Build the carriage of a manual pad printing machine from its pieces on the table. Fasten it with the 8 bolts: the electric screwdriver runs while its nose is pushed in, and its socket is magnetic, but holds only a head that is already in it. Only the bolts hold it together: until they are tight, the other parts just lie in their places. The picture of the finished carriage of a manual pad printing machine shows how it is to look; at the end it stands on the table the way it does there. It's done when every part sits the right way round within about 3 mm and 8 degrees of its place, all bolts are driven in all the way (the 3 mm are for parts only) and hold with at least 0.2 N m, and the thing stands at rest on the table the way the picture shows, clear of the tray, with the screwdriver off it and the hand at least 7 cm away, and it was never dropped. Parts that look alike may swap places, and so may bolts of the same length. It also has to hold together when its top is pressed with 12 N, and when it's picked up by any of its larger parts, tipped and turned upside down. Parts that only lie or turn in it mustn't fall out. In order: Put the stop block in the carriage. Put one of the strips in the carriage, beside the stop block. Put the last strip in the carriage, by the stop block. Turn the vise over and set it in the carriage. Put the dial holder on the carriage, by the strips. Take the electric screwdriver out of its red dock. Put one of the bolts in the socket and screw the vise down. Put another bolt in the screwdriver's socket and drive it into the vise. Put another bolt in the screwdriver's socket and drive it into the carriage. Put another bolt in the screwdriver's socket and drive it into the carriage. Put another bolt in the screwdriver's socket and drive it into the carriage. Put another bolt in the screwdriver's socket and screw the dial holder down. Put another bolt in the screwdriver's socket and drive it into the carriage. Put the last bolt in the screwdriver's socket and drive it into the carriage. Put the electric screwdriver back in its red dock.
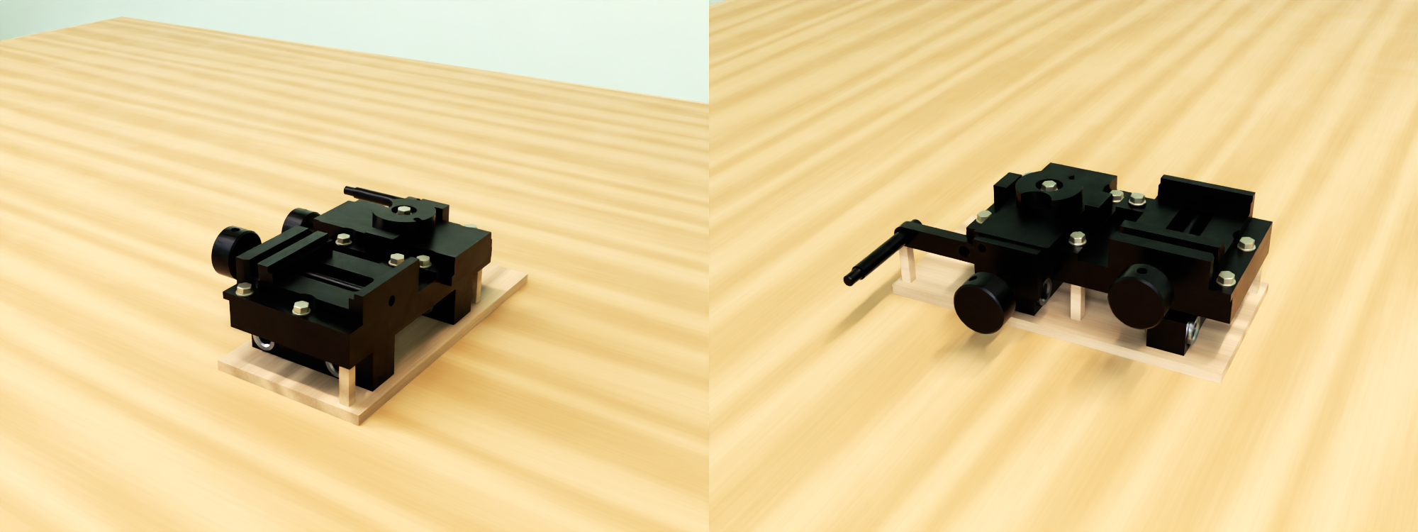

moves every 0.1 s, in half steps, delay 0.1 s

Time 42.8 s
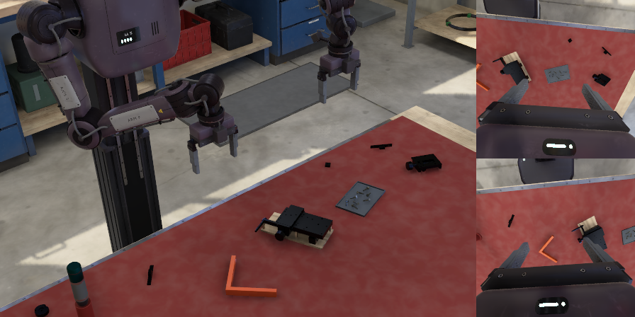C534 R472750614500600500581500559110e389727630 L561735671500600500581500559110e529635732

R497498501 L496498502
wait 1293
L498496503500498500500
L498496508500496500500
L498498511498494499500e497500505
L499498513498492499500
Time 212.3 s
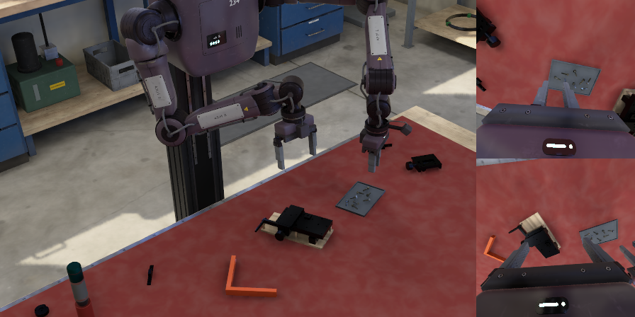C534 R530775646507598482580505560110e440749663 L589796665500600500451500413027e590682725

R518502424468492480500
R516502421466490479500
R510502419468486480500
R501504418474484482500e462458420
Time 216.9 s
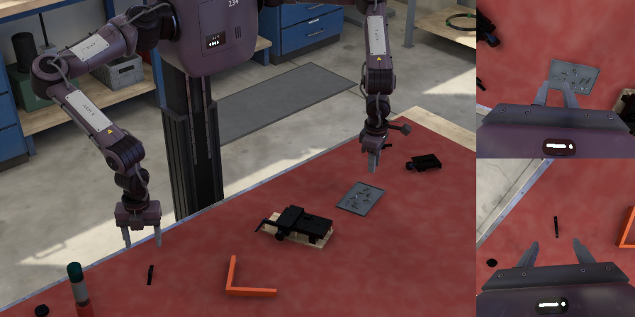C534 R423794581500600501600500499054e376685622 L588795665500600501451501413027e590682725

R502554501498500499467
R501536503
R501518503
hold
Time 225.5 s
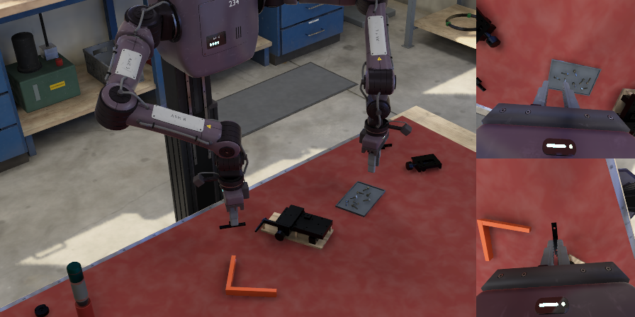C534 R486798612500600500473500596007e421697605 L589796665500600501451501413027e591682725

R564490537500442500500
R565488535498444499500
R569488537498446499500e578492506
R570488538500450500500
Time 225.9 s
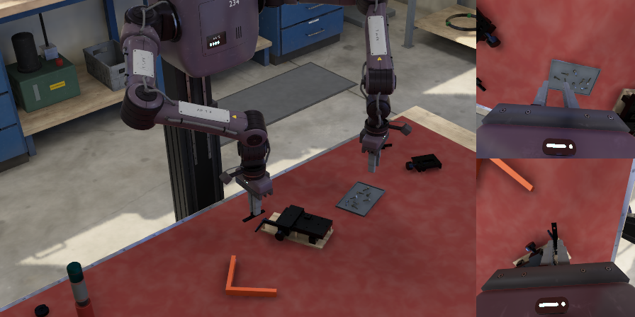C534 R501796620500600500434500575007e438697605 L589795665500600501451501413027e591682725

R569492537500456500500
R562496536500462500500
R544512524500476500500
R520526513
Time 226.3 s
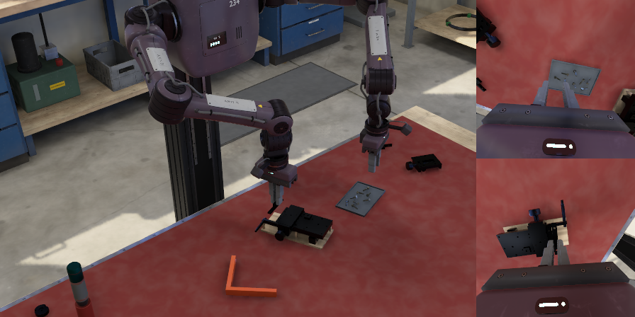C534 R516795628500600500413500550007e453697609 L589796665500600500451500413027e591682725

R503520507499498497500
R497506501
hold
hold
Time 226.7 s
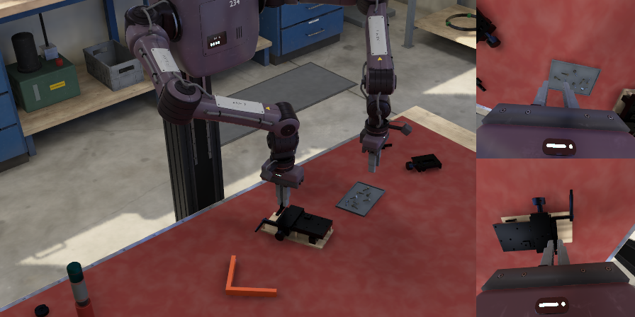C534 R518798629500600500413500548007e453699610 L589795665500600500451501413027e591682725

hold
hold
hold
hold
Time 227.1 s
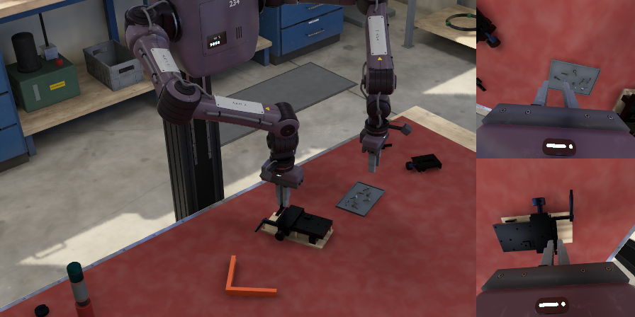C534 R518798629500600500413500549007e453699610 L589796665500600500451500413027e591682725

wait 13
R497500501
R497506501
R497510501
R498512499
R497512498
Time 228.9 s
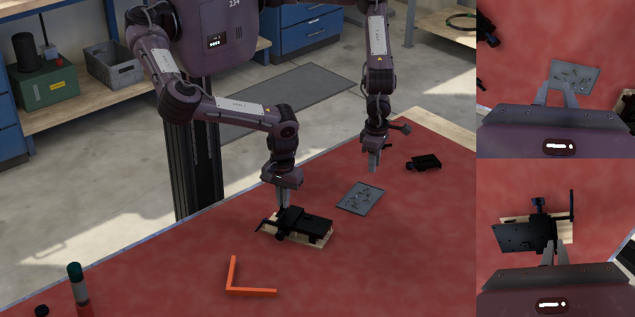C534 R518800629500600500413500549007e454700610 L589796665500600500451500413027e591682725

R497510498
R498506499
R500502500
R500500500
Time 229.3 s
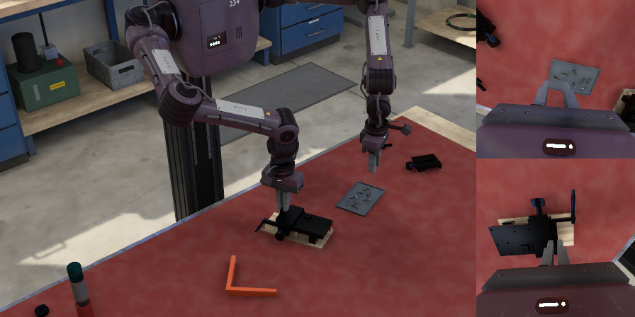C534 R518802628500600500413500549007e454700611 L589796665500600500451500413027e591682725

R500502500
R498504499
R497504501
R497504501
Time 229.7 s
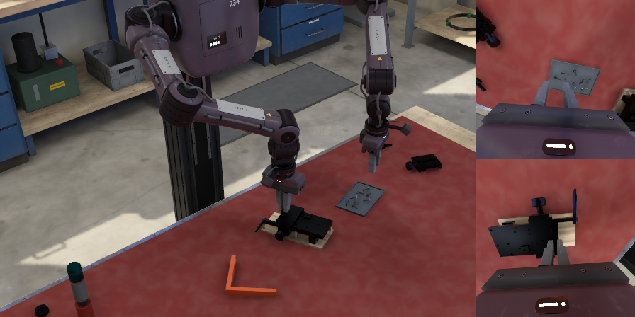C534 R518803628500600500413500549007e454701611 L589796665500600500451500413027e591682725

hold
hold
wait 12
R498502499500500500515
R498502499500500500511
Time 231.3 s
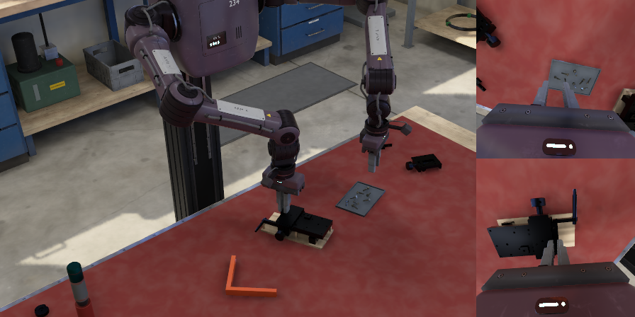C534 R518804628500600500413500549007e454701611 L589795665500600500451500413027e591682725

hold
hold
R497500501
R497490501
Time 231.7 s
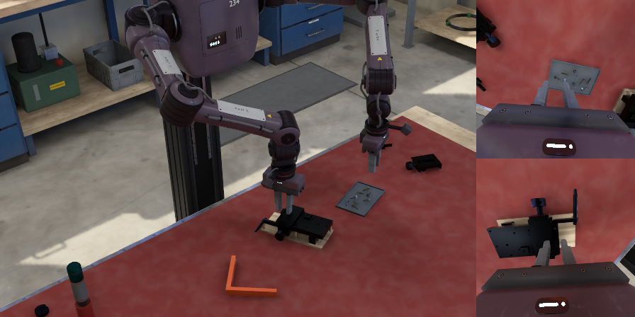C534 R518804628500600500413500549022e455701611 L589796665500600501451500413027e591682725

R497476501
R497460501
R496450502
R494460501e500476493
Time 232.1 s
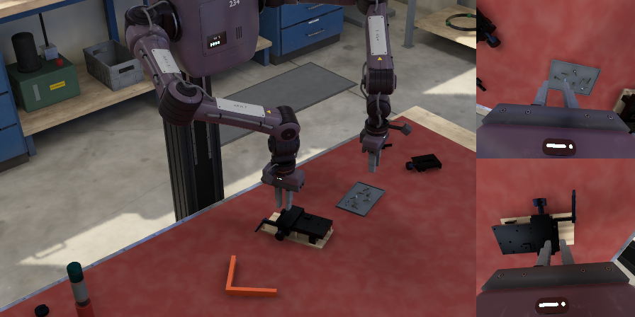C534 R518798628500600500413500549018e453698610 L589795665500600500451500413027e591682725

R496482500
hold
hold
hold
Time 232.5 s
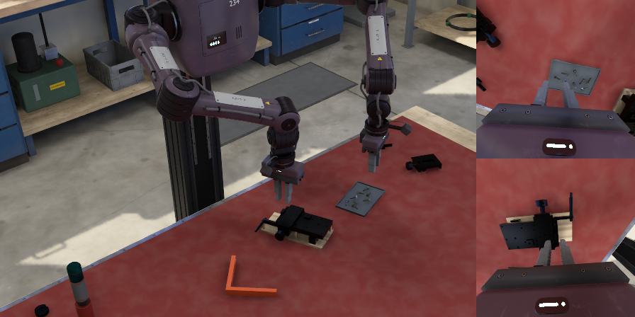C534 R518794628500600500413500549018e453696609 L589796665500600500451500413027e591682725

hold
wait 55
L502498513500504500540
L508500537500510500540
L515504560500518500540
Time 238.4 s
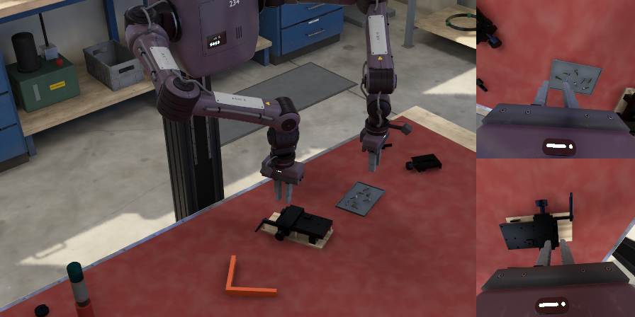C534 R518794628500600500413500549018e453696609 L589796667500600501449501414027e591682726

R498498503 L521506576500528500540e509506566
L526504584500536500540
L525502586500542500537e501506578
L524500580498544499500
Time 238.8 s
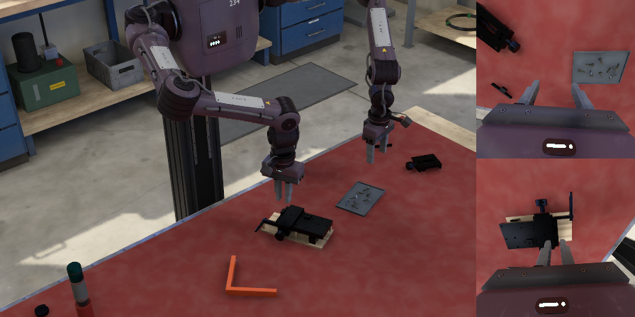C534 R518794628500600500413500549018e453696609 L595797684500600500431500428072e593681740

L522502579500546500500e494504571
L521500576500546500500
L522500579500546500500
L521502581500544500500
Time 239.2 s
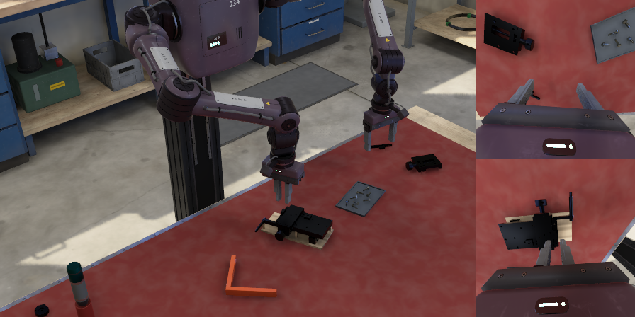C534 R518794628500600500413500549018e453696609 L600797702500600500410500456087e591682758

R497498501 L521504581500542500500
L522506579500536500500
L521512576500530500500
L516522562500522500500
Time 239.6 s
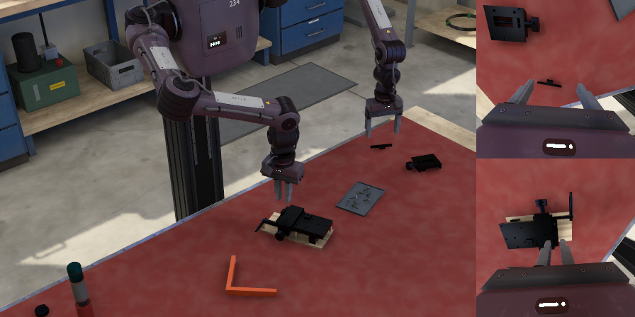C534 R518794628500600500413500549018e453696609 L606799720500600500401500485087e587681772

L508532533
L501530510
L497514501
hold
